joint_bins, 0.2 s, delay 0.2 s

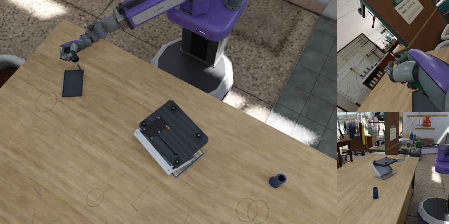R joints 38 76 15 117 -31 -34, 660 -302 183, 89 45 -3, 45 -89 7, 0, tips 35 64 102, 18 32 74, 6 29 74, -8 26 68, -19 27 69. Torso joints 545. Base. Camera 1023 477 1300, -33 -22 -92, -53 85 -2

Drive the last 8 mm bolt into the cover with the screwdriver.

125 131 129 119 137 135 0 128 128 128 128 128 128 128 128 128 128 128 128 128 128 128 128 128 128 128
